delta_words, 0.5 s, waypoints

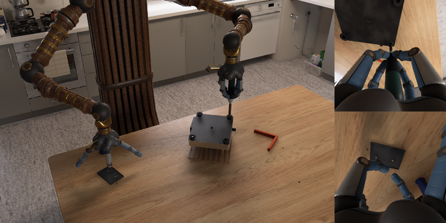R -314 1014 1238, 0 100 0, -20 0 98, 16, tips 0 -18 163, 145 0 157, 0 17 163, -146 0 157. L 287 802 1487, 4 100 2, -64 1 77, 24, tips 0 22 178, 17 1 178, 0 -21 177, -28 1 178. Base. Camera 1832, -2 51 86, 100 4 0

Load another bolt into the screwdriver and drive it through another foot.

R up 1 near 1 close 1t500501500i500500500m500499500r501500500 L down 2 cw 1 close 14t504478486i475499485m495538472r538499474 B500500500
